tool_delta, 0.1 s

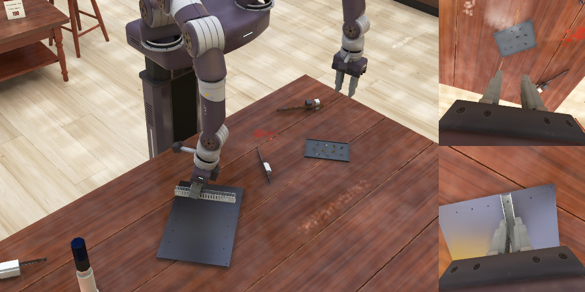R -65 1139 1168, -25 97 5, 17 -1 99, 15. L 408 996 1489, 0 100 0, -78 1 62, 36. Base. Camera 1218, 0 64 77, 100 -1 0

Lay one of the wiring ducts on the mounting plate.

R496498514497499498494 L500500500
